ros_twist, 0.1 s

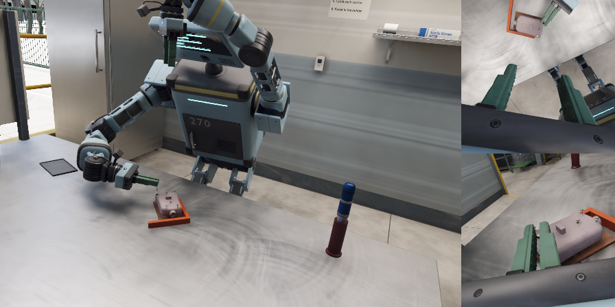R 485 -47 83, -31 94 -14, 95 31 0, 6. L 478 -10 492, 0 0 -100, -76 -66 0, 53. Base. Camera 1410 498 603, -90 -28 -35, -33 94 10

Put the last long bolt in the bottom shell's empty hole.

right_twist: {linear: {x: 0.004, y: 0.003, z: -0.034}, angular: {x: 0.00, y: 0.00, z: 0.00}}
right_gripper: {position: 0.000}
left_twist: {linear: {x: 0.000, y: 0.000, z: 0.000}, angular: {x: 0.00, y: 0.00, z: 0.00}}
left_gripper: {position: 0.053}
cmd_vel: {linear: {x: 0.000, y: 0.000}, angular: {z: 0.00}}
